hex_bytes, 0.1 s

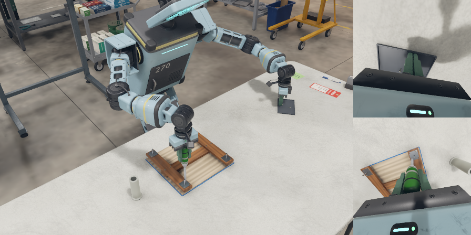R -10 942 978, 0 100 -1, -86 0 -52, 31. L 560 1107 1573, 0 100 0, 25 0 97, 2. Base. Camera 1122, -3 60 80, 100 4 0

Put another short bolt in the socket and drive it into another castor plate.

800800800800800800FFF800800800800800800FFF800800800
